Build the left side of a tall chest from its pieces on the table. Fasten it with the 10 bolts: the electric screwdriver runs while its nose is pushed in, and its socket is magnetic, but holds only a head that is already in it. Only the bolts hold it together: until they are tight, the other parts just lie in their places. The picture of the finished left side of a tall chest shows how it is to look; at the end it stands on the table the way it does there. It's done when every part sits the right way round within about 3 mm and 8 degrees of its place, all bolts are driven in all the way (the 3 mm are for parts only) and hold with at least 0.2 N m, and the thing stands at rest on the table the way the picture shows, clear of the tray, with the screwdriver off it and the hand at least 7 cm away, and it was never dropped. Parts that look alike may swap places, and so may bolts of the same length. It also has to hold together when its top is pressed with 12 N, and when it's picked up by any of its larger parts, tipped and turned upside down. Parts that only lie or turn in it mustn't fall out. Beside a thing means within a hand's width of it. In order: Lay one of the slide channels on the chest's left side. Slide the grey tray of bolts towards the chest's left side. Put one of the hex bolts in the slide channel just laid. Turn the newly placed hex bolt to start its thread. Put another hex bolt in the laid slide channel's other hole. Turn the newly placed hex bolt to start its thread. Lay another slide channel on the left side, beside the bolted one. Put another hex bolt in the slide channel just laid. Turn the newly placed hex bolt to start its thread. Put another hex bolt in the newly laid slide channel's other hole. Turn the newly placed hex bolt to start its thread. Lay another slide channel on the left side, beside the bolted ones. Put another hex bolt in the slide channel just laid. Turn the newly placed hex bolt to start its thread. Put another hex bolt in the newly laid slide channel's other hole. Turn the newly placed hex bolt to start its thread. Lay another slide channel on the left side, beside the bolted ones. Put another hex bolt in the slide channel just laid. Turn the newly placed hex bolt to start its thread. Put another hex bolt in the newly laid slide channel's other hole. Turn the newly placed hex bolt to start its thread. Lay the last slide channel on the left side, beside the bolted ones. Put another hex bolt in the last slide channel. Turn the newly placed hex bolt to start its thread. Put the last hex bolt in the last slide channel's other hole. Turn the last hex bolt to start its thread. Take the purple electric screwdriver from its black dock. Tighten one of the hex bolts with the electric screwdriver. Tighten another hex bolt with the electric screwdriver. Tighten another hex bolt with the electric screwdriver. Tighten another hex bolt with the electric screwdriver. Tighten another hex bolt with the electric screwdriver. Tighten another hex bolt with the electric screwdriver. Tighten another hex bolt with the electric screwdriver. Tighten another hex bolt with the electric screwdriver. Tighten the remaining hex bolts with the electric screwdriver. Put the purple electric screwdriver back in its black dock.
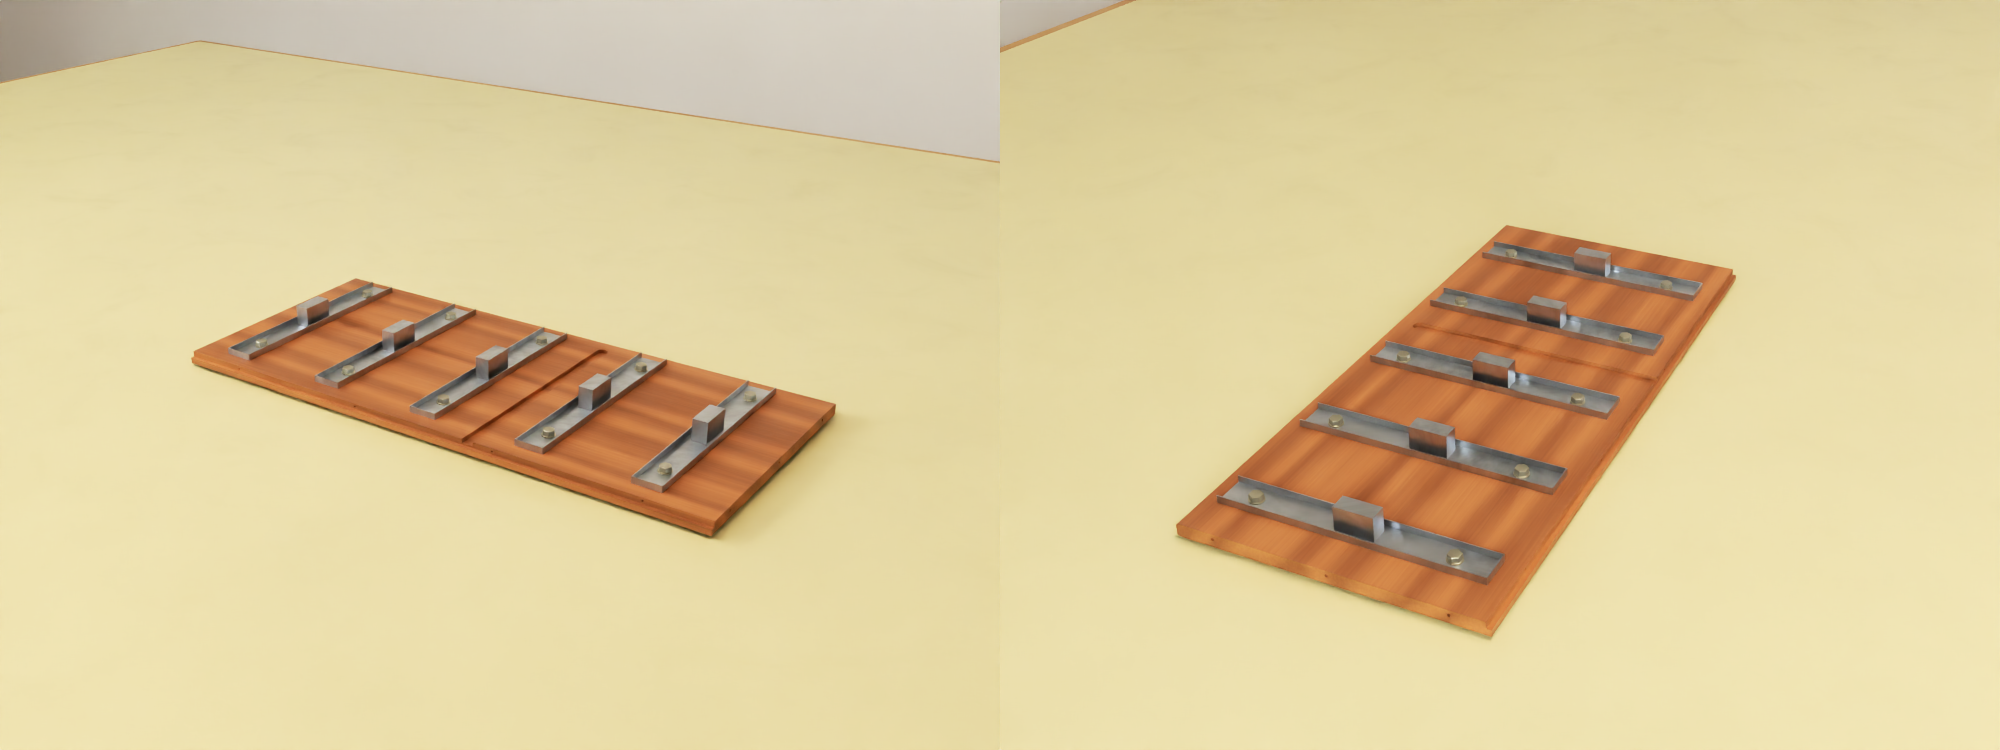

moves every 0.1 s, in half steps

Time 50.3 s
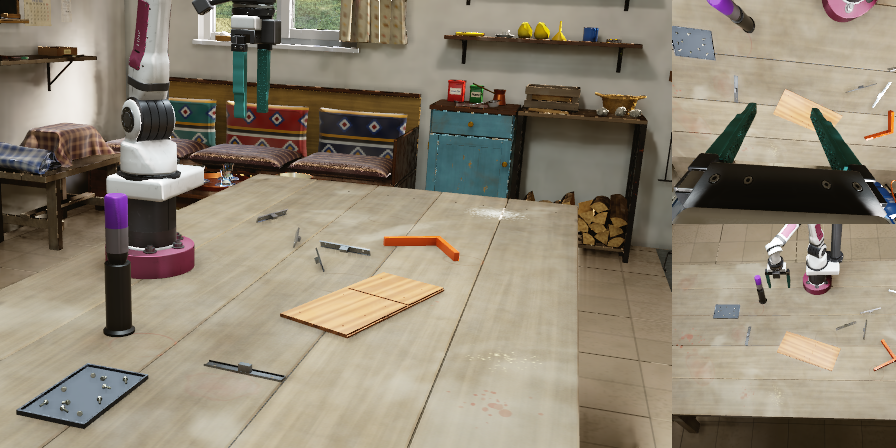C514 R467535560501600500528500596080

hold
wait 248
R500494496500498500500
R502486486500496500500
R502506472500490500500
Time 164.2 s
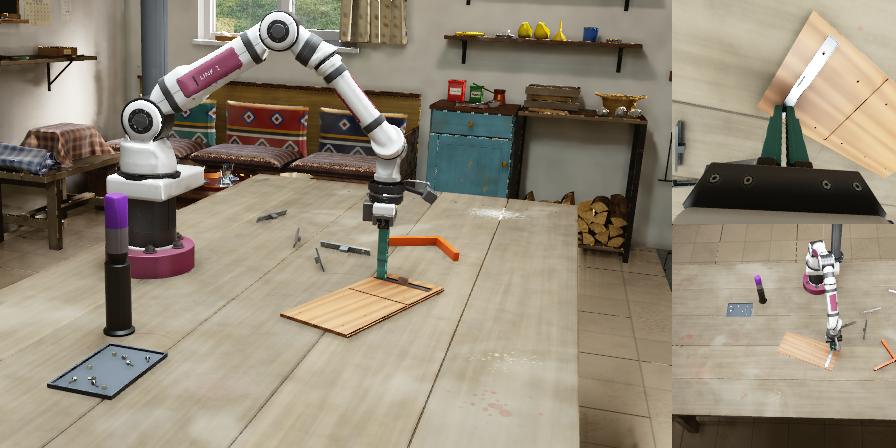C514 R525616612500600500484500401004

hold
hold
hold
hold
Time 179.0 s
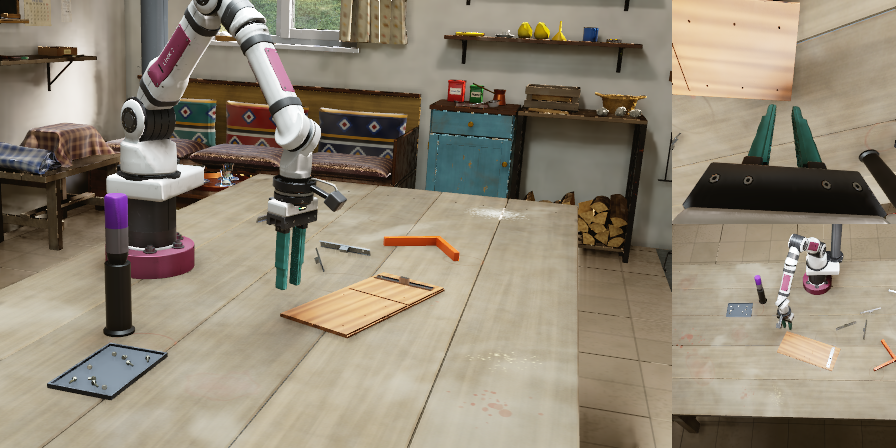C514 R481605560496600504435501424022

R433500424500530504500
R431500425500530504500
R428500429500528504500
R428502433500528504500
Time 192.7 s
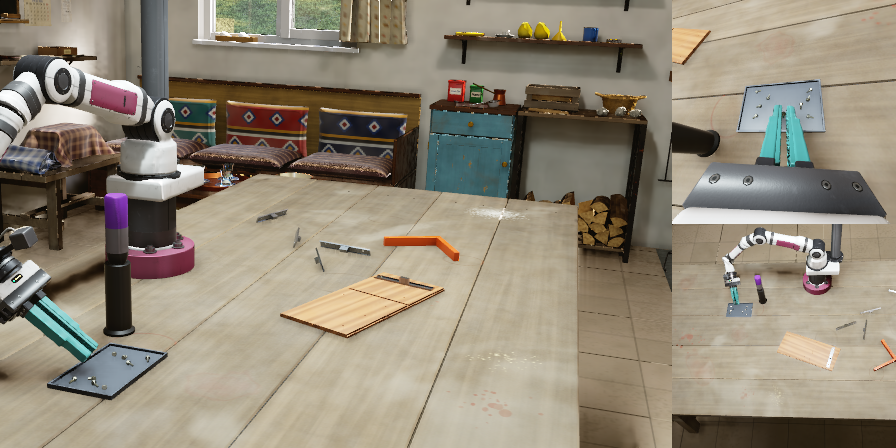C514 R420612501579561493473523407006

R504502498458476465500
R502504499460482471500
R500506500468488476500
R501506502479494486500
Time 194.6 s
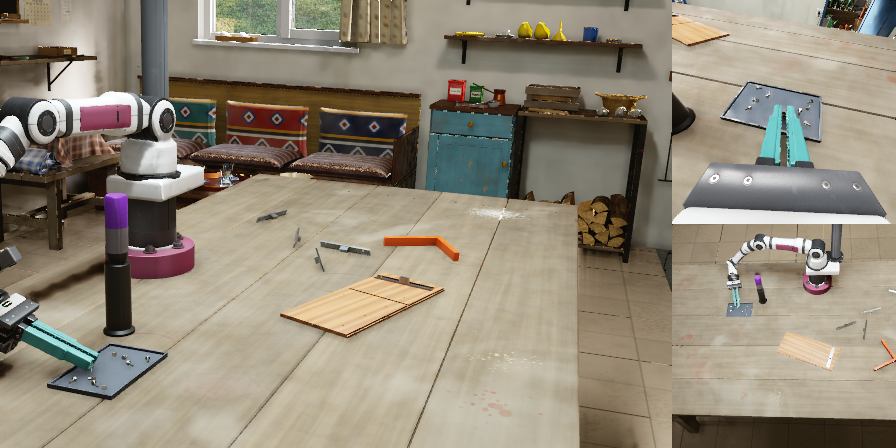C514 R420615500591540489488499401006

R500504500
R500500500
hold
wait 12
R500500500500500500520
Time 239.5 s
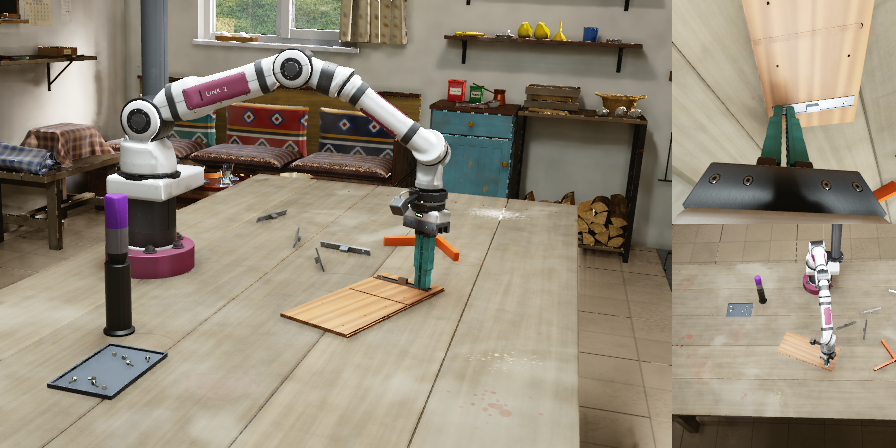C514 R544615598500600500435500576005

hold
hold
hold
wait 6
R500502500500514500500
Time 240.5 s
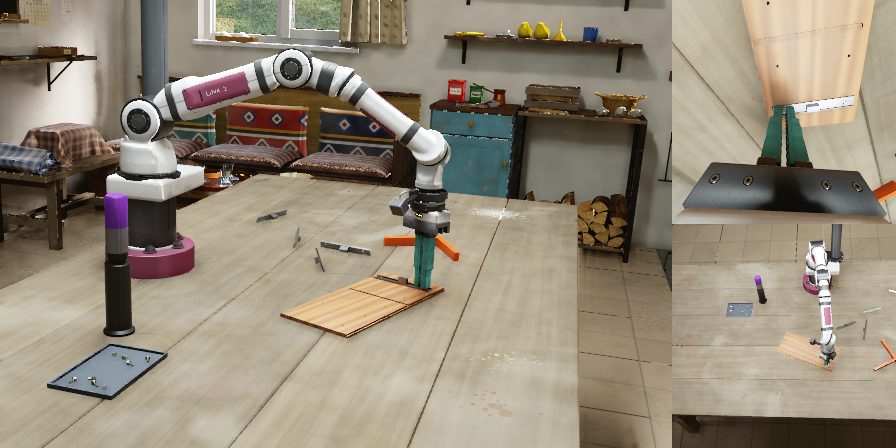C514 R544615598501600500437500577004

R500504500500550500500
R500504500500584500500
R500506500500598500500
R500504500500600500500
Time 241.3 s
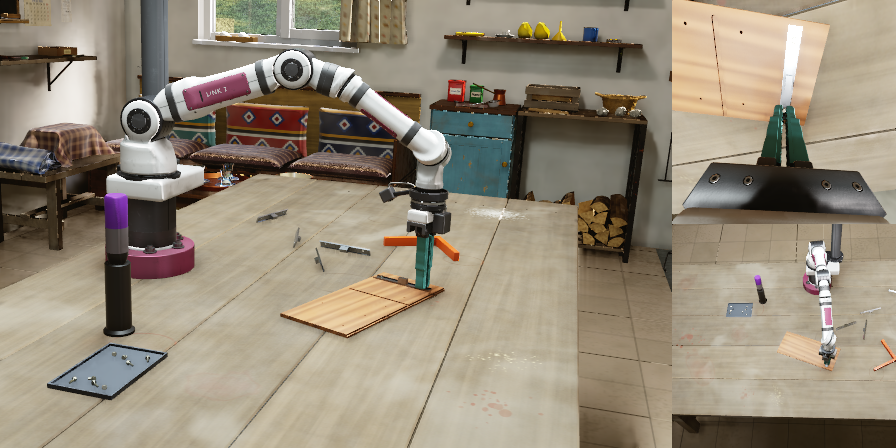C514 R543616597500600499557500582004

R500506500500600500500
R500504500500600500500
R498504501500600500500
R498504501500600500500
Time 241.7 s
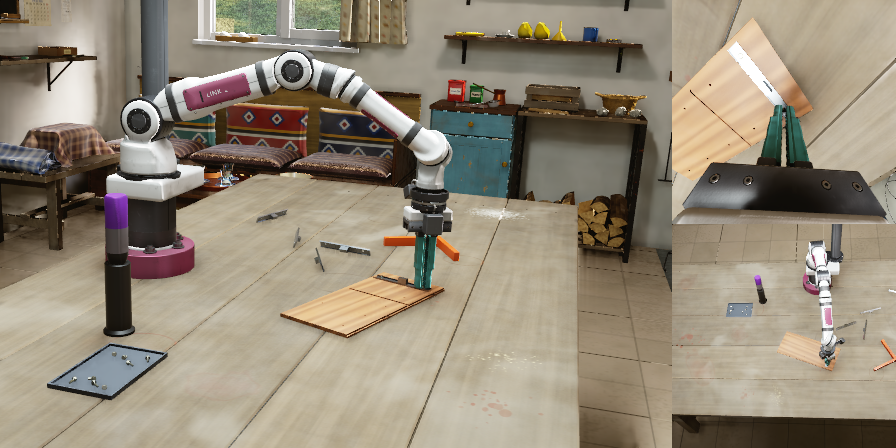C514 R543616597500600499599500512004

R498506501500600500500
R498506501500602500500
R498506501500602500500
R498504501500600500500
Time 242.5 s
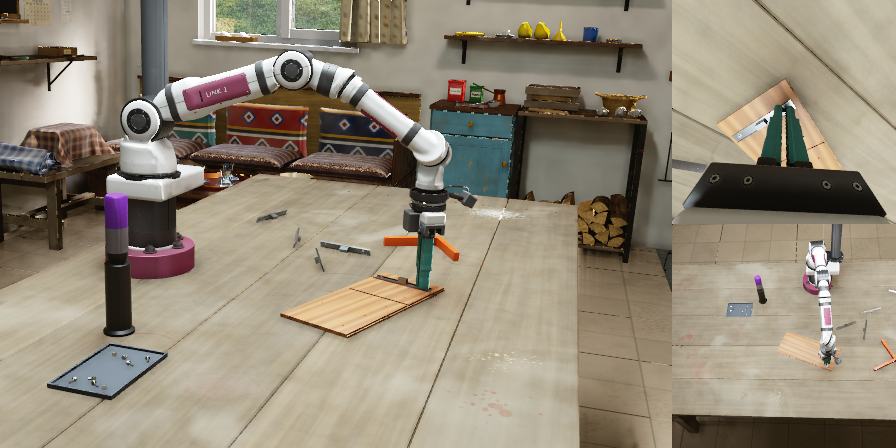C514 R543616598500600500516500401004

R500504500501600502500
R498504501501588502500
R498504501500550500500
R498504501500516500500
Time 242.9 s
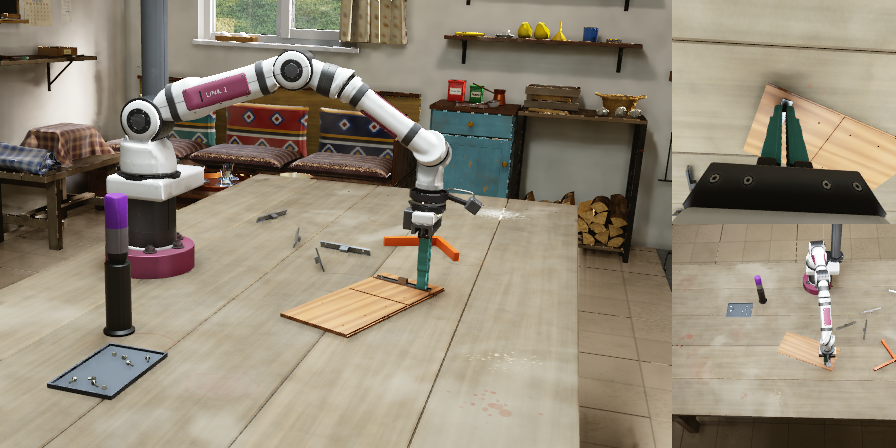C514 R543616598500600501467501406004

hold
hold
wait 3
R500500500
hold
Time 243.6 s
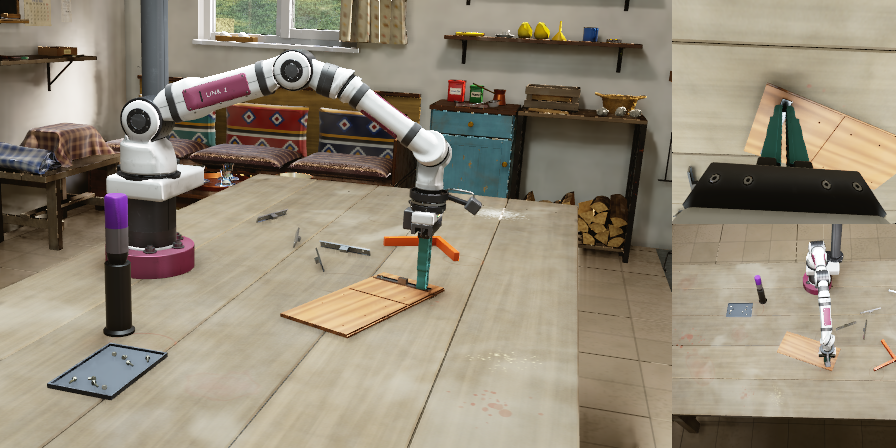C514 R543616598500600501466501406004

R500498500
hold
hold
R500500500
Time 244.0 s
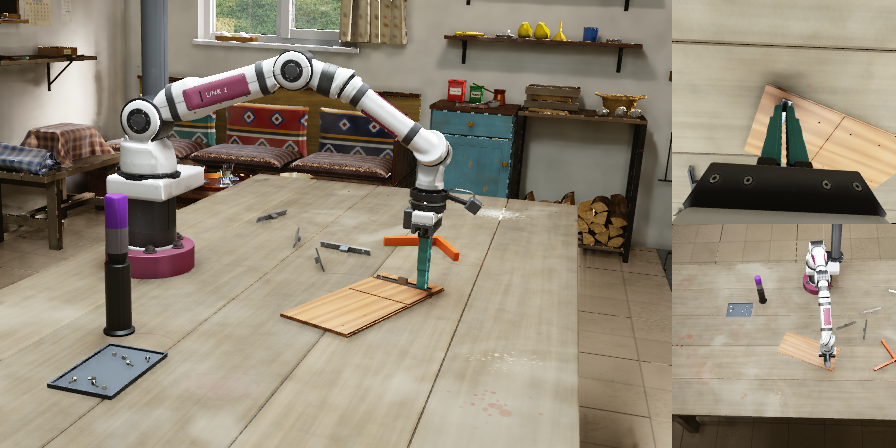C514 R543616598500600501466501406004

hold
hold
hold
hold
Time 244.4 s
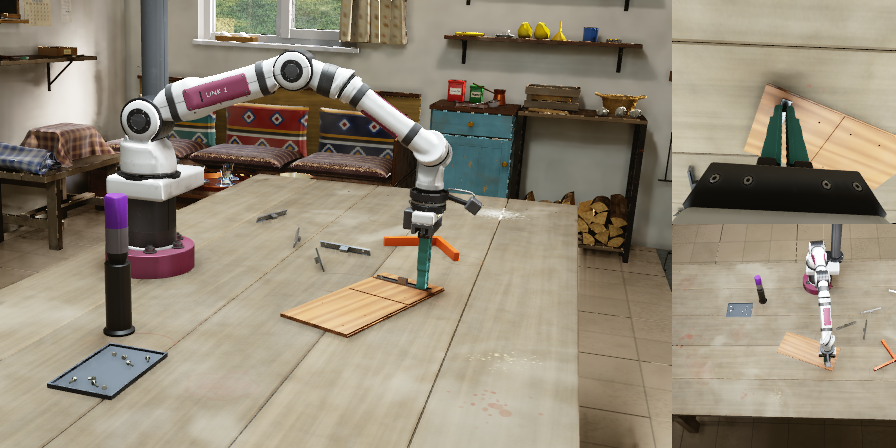C514 R543616598500600501466501406004

hold
hold
hold
hold
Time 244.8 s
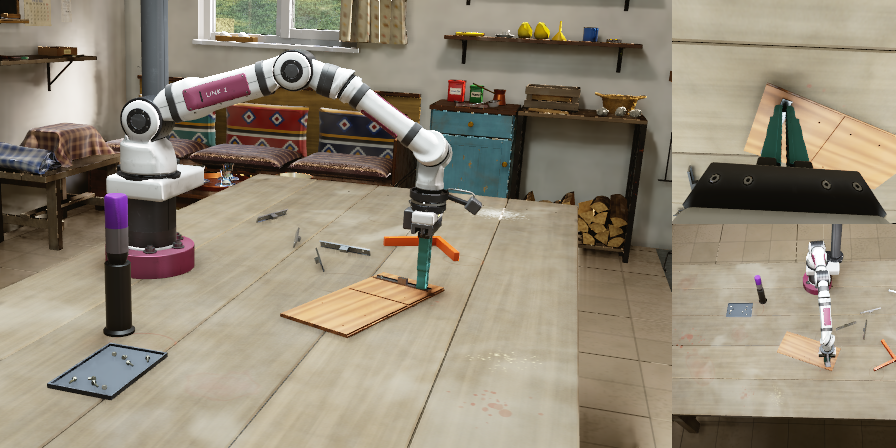C514 R543616598500600501466501406004

hold
hold
hold
hold
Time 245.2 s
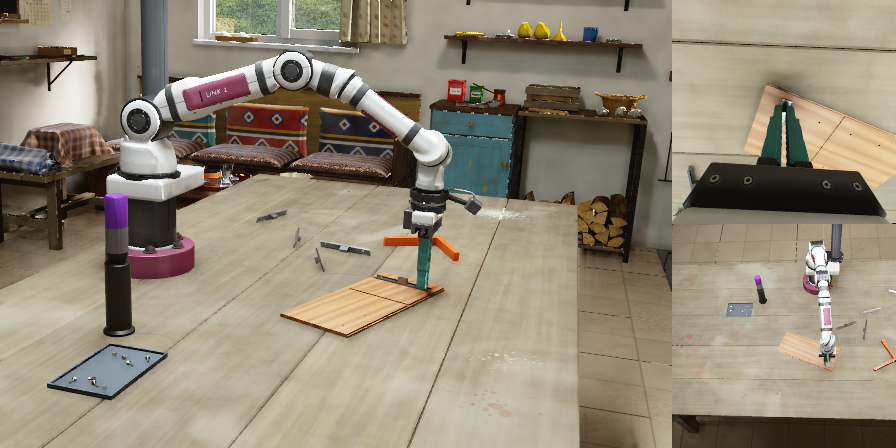C514 R543616598500600501466501406004

hold
hold
hold
hold
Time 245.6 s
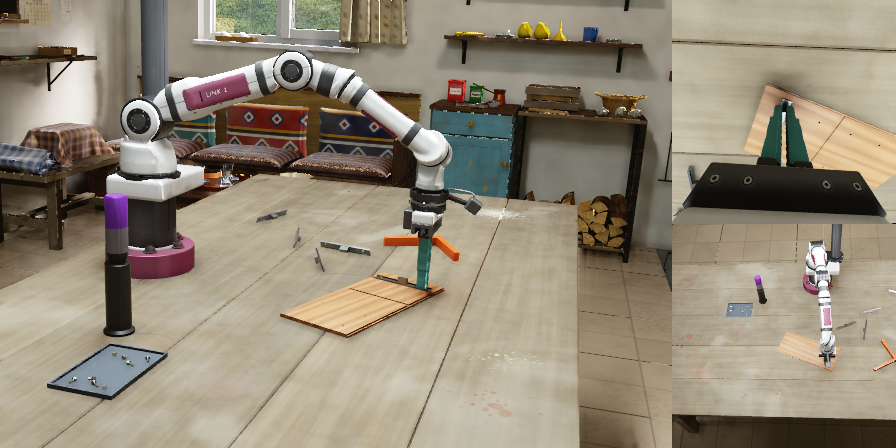C514 R543616598500600501466501406004

hold
hold
hold
hold
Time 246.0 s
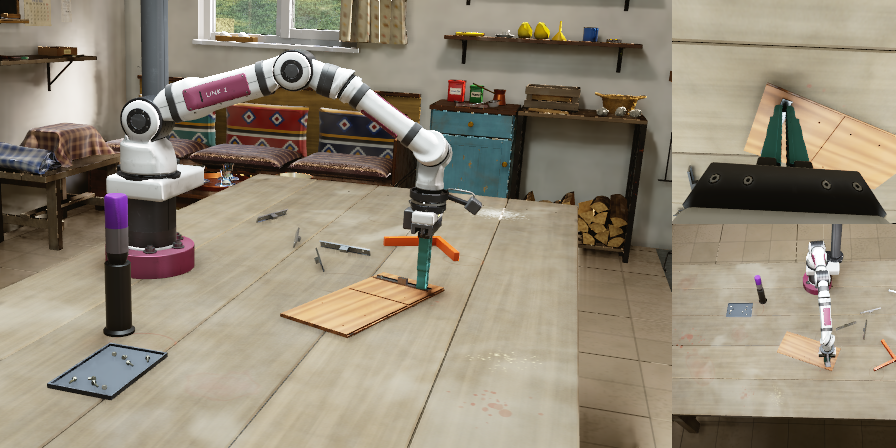C514 R543616598500600501466501406004

hold
hold
hold
hold
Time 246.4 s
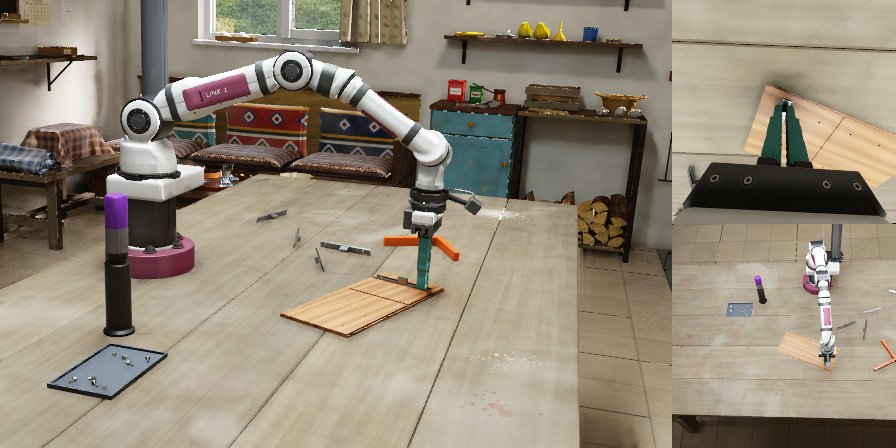C514 R543616598500600501466501406004

hold
hold
hold
hold
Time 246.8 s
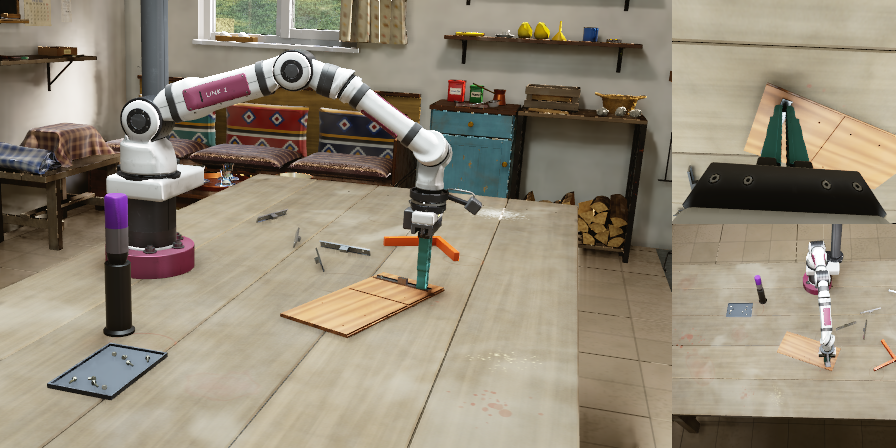C514 R543616598500600501466501406004

hold
hold
hold
hold
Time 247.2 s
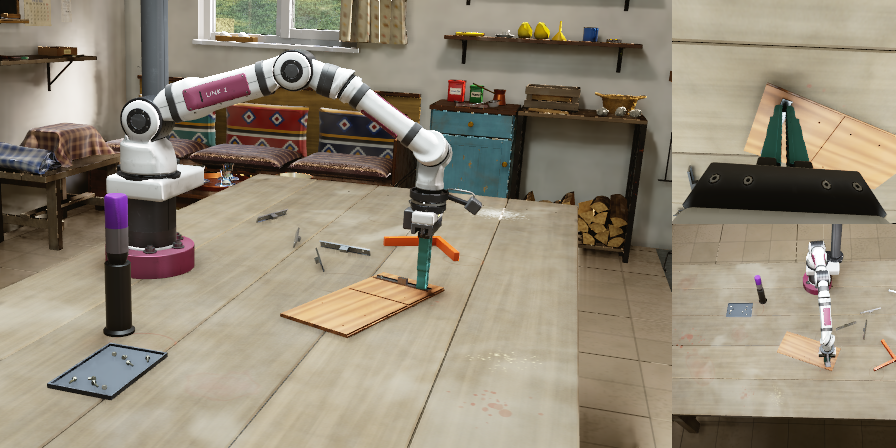C514 R543616598500600501466501406004

hold
hold
hold
hold
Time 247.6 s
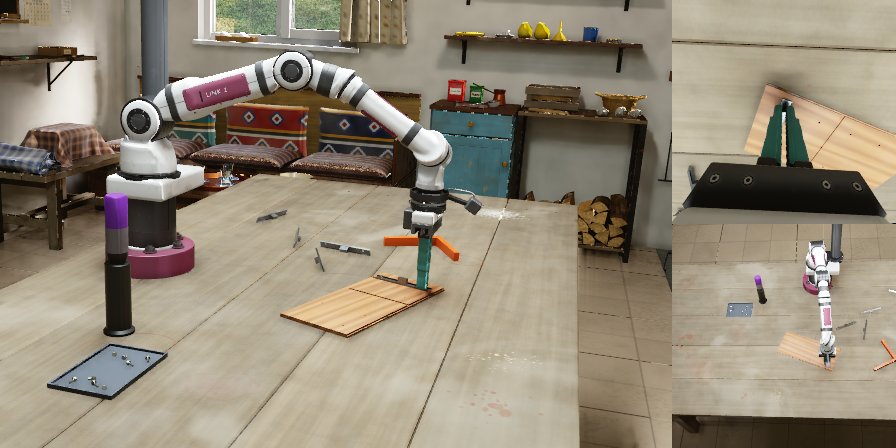C514 R543616598500600501466501406004

hold
hold
hold
hold
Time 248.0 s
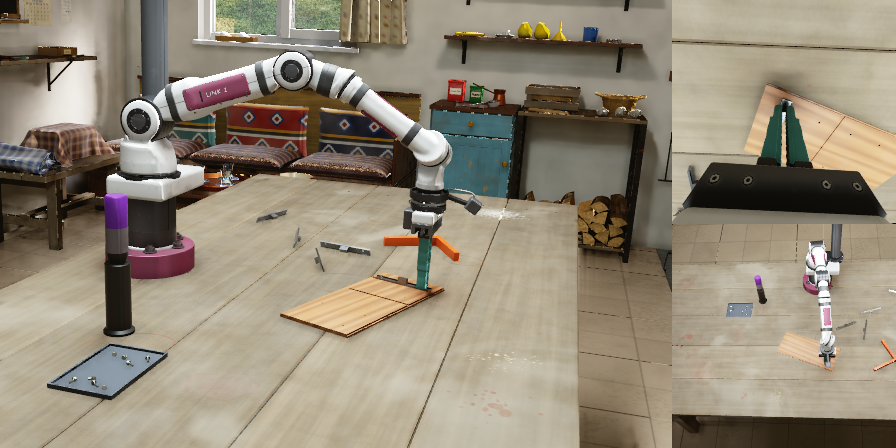C514 R543616598500600501466501406004

hold
hold
hold
hold
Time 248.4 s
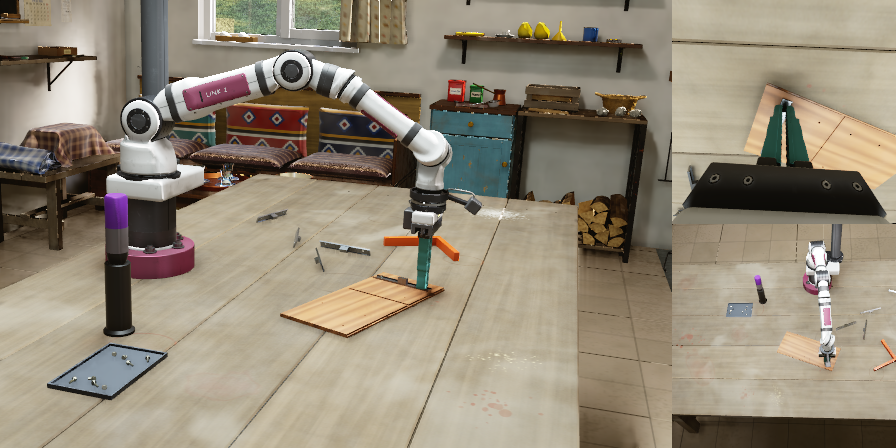C514 R543616598500600501466501406004

hold
hold
hold
hold
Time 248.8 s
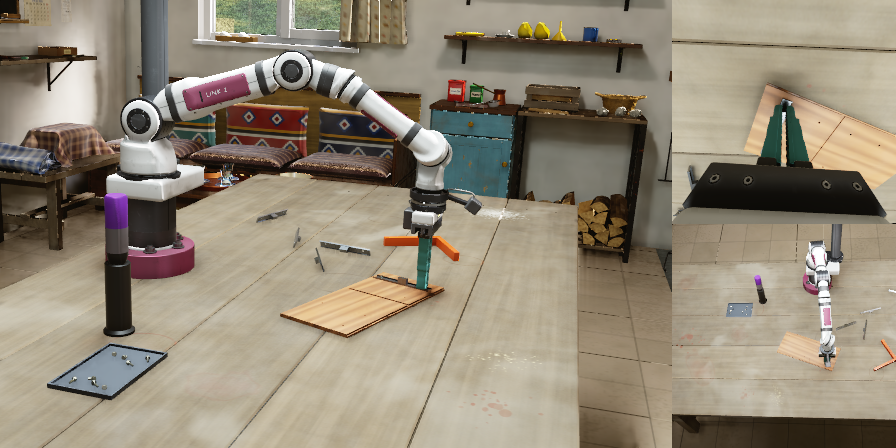C514 R543616598500600501466501406004

hold
hold
hold
hold
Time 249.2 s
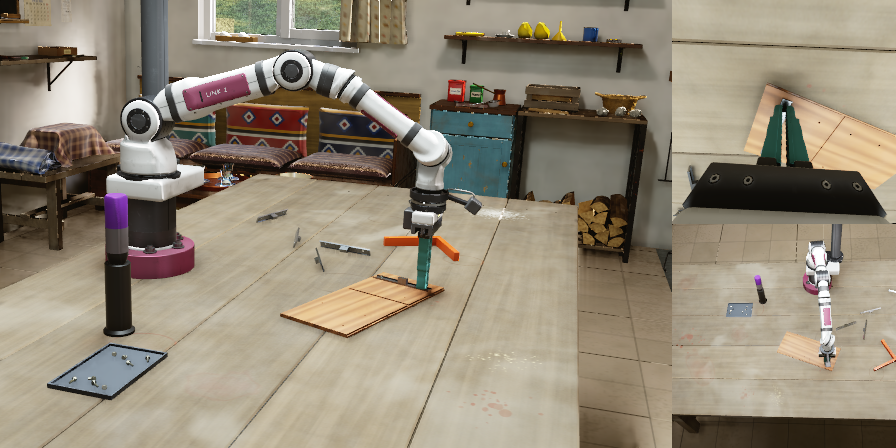C514 R543616598500600501466501406004

hold
hold
hold
hold
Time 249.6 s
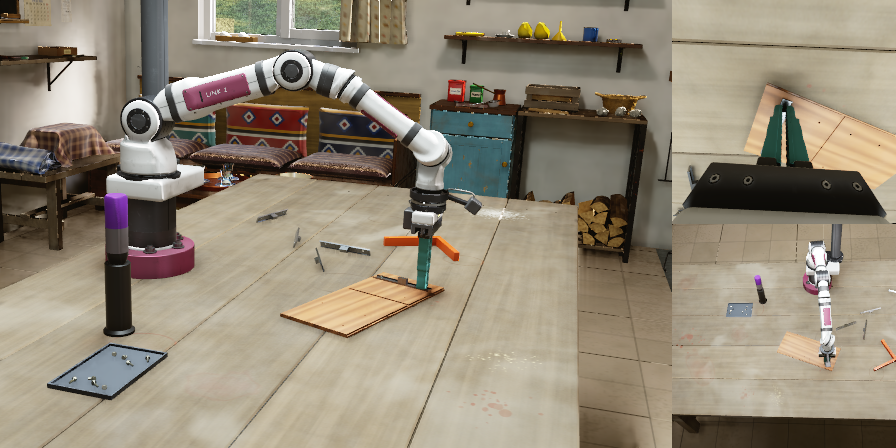C514 R543616598500600501466501406004

hold
hold
hold
hold
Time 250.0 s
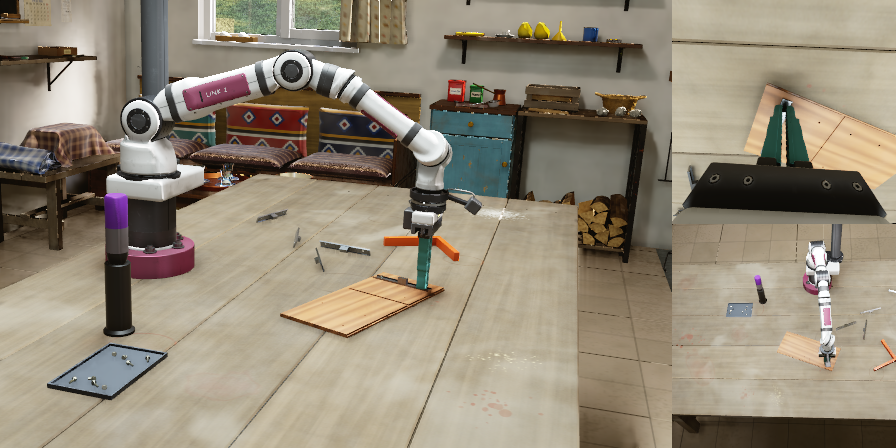C514 R543616598500600501466501406004

hold
hold
hold
hold
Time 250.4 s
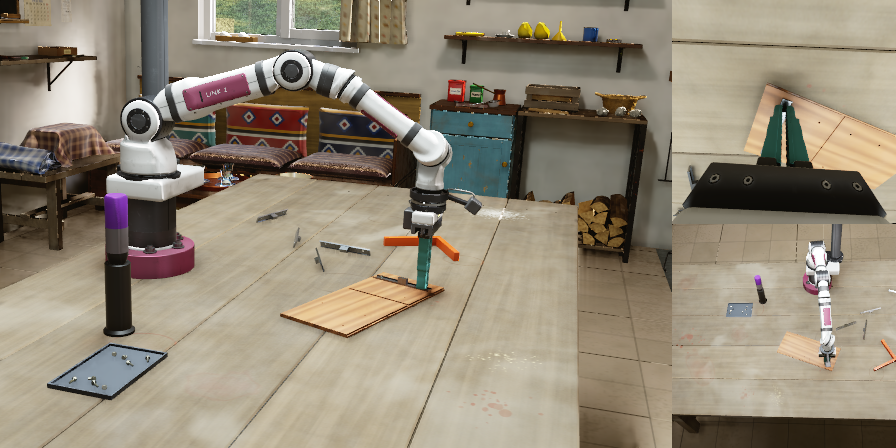C514 R543616598500600501466501406004

hold
hold
hold
hold
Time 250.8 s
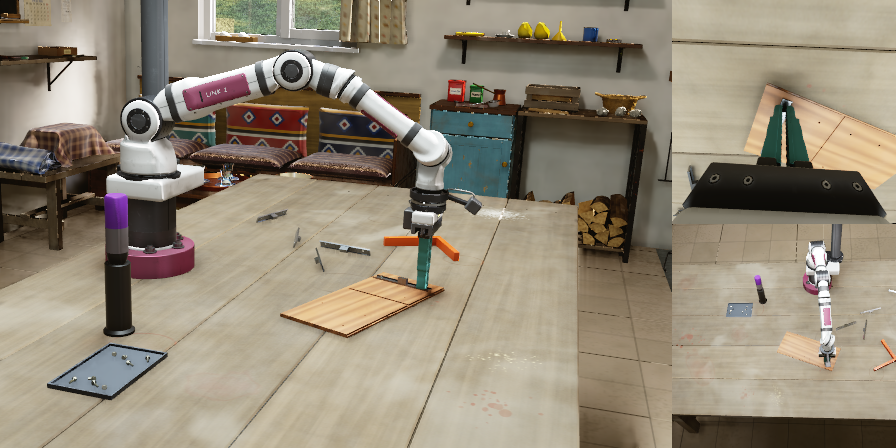C514 R543616598500600501466501406004

hold
hold
hold
hold
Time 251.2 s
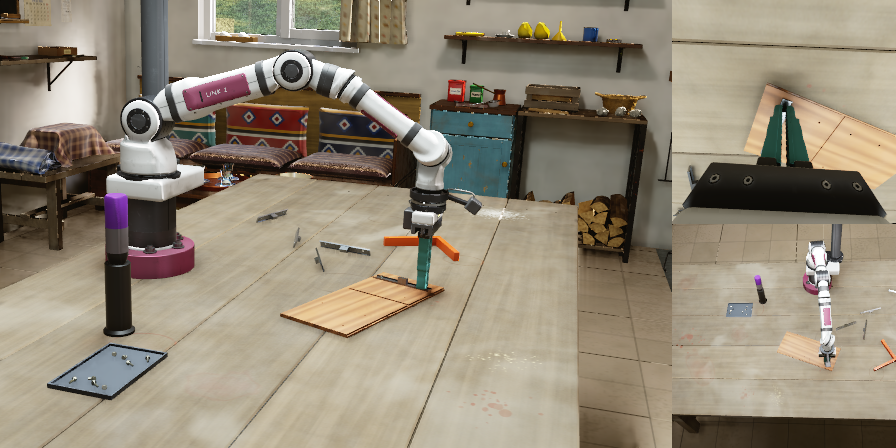C514 R543616598500600501466501406004

hold
hold
hold
hold
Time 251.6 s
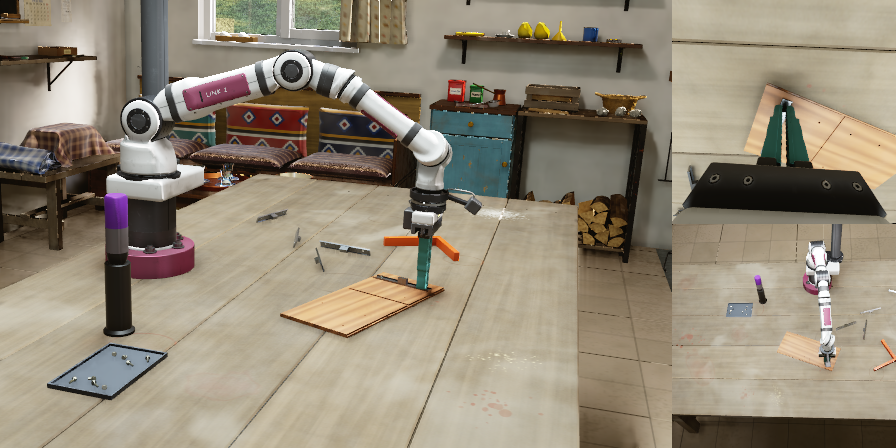C514 R543616598500600501466501406004

hold
hold
hold
hold
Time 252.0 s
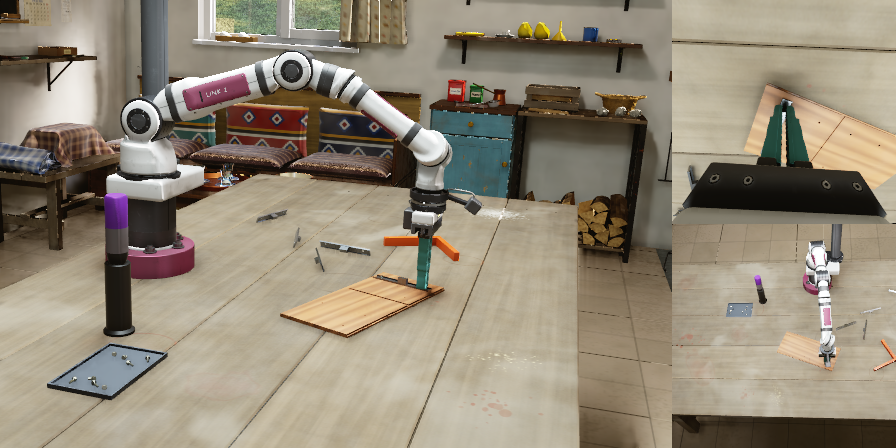C514 R543616598500600501466501406004

hold
hold
hold
hold
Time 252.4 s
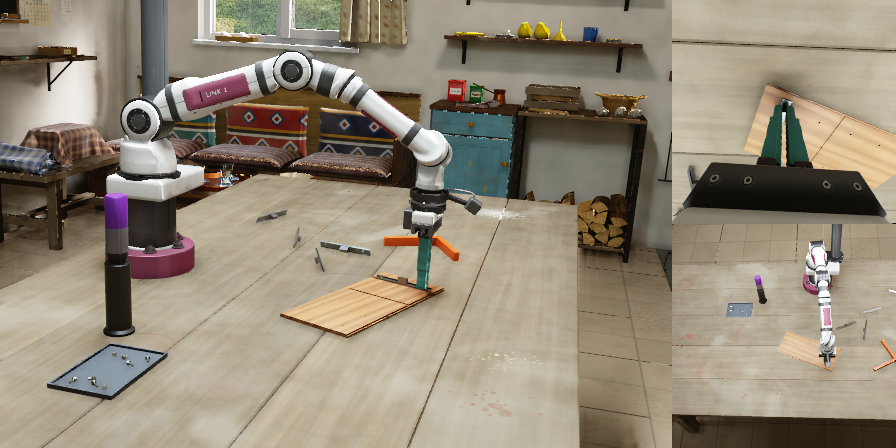C514 R543616598500600501466501406004

hold
hold
hold
hold
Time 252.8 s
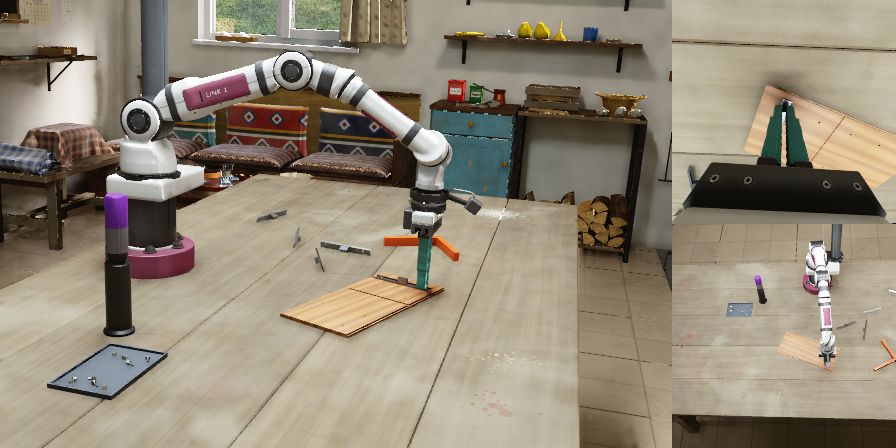C514 R543616598500600501466501406004

hold
hold
R500502500
hold
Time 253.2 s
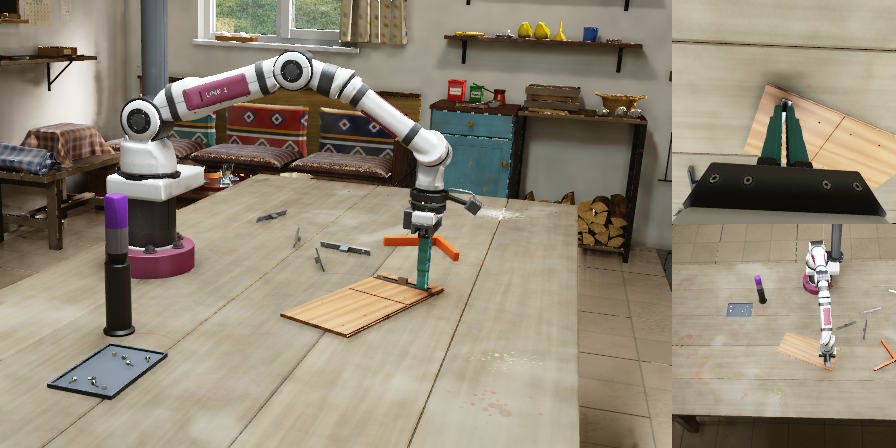C514 R543616598500600501466501406004

hold
R501502502500500500518
hold
hold
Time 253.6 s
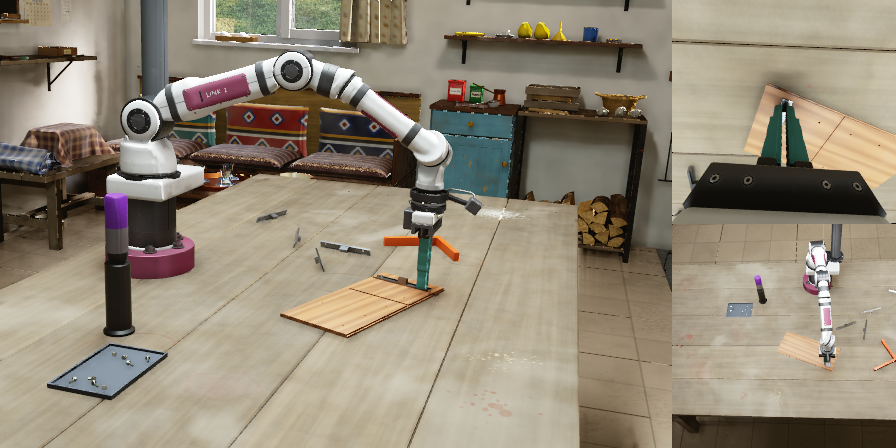C514 R543616598499600501466501406004

R500502500
hold
hold
R496496502500496500500
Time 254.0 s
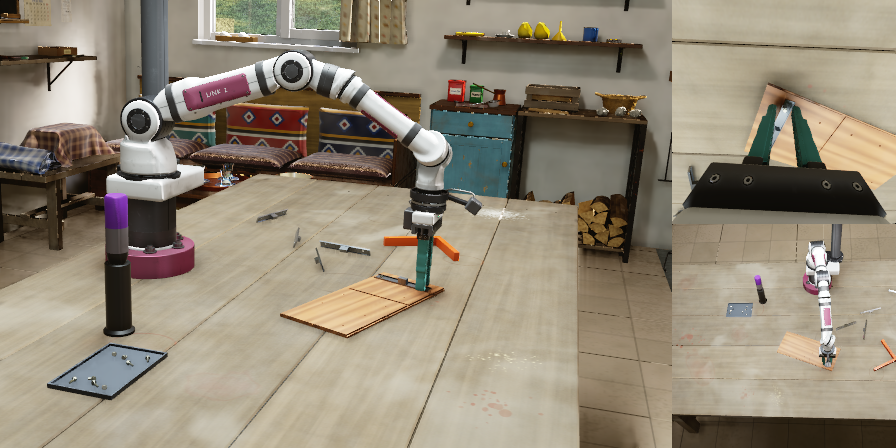C514 R543616598500600501466501406022

R491478505500484500500
R482462514500468500500
R467462528500444500500
R452472538500424500500
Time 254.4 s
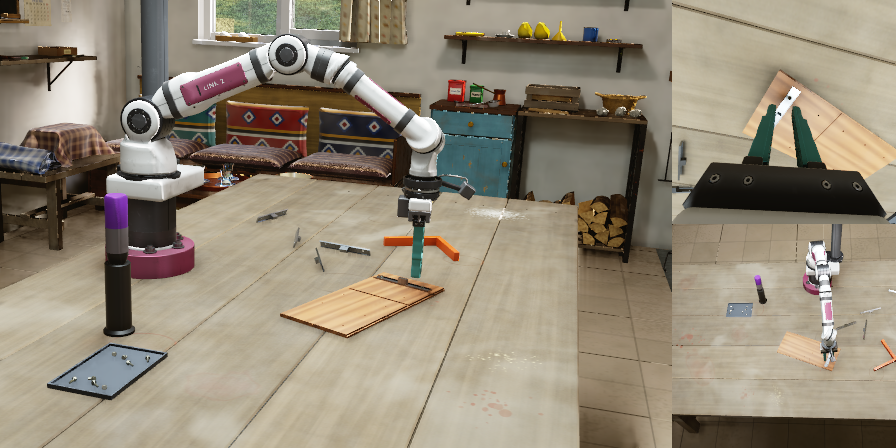C514 R539610602500600500491501400022

R449480541500416500500
R451484540498412501509
R453488540499410503500
R455492539501410502500
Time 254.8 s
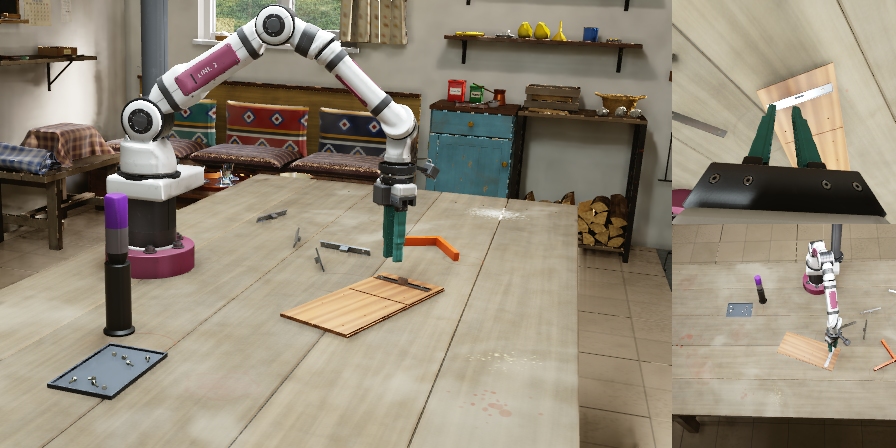C514 R528606610501600499554499416025

R458494537501410502500
R460494536501410502500
R460496536501410502500
R460498536501410502500
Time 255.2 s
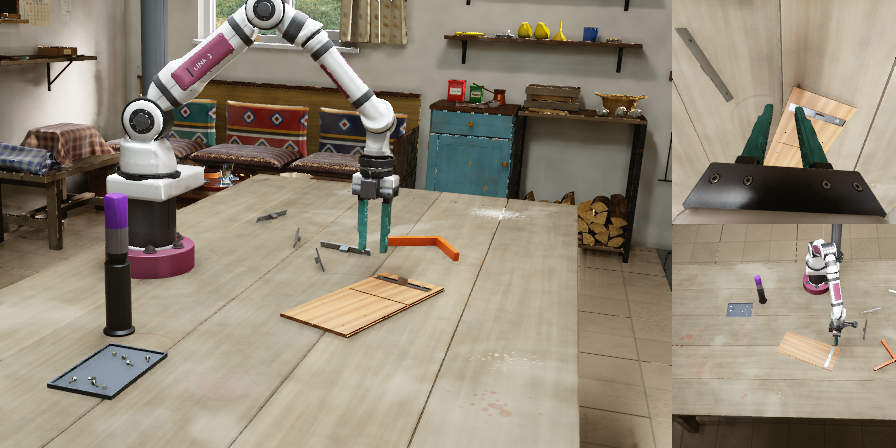C514 R519605618502600500595498469031

R462500535501410502500
R462502535501410502500
R460504536500410500500
R459504534500410500500
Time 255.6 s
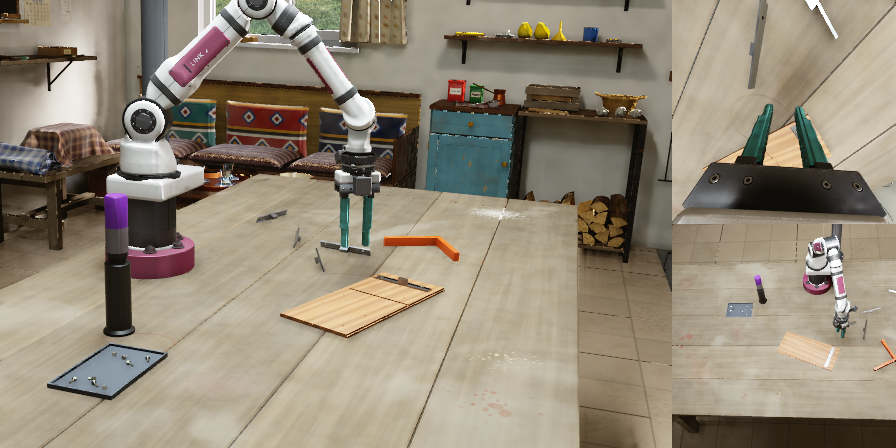C514 R511605625502600500593498536031

R456502533499410503500
R454504532499410503500
R453506531501412502500
R450510530501414502500
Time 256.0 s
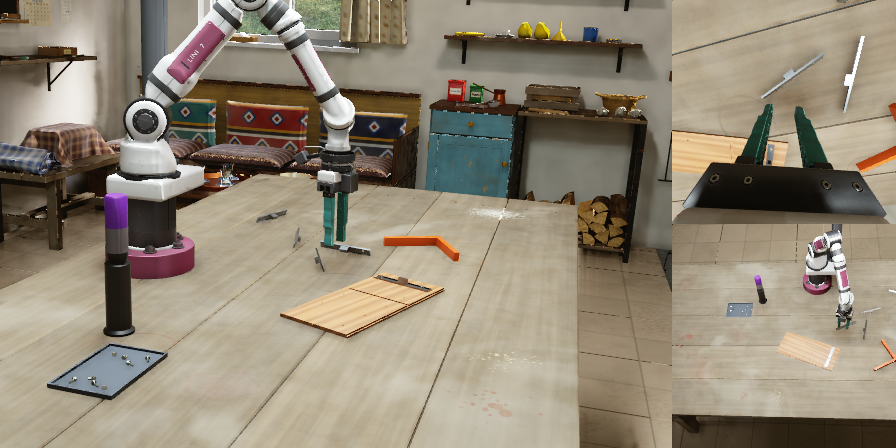C514 R501606633502600500549499587031

R446512530501420502500
R447518524501428502500
R462526517501444502500
R474526511501460502500
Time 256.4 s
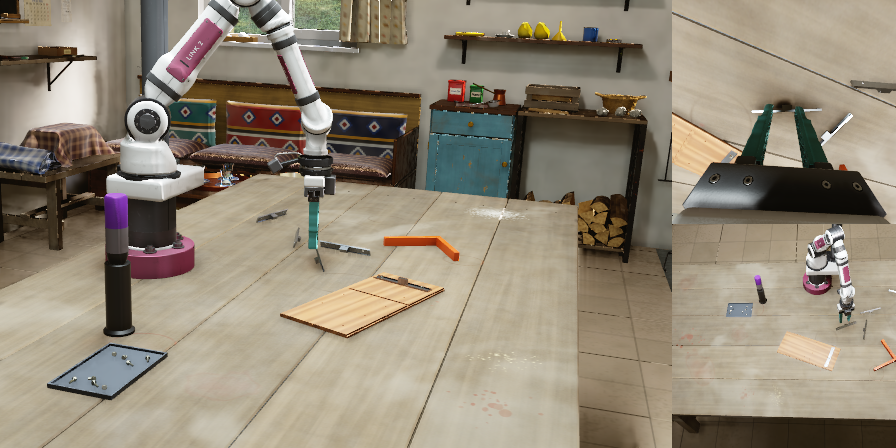C514 R491610638501600501497499600031

R488516506500480500500
hold
R500500500
hold
hold
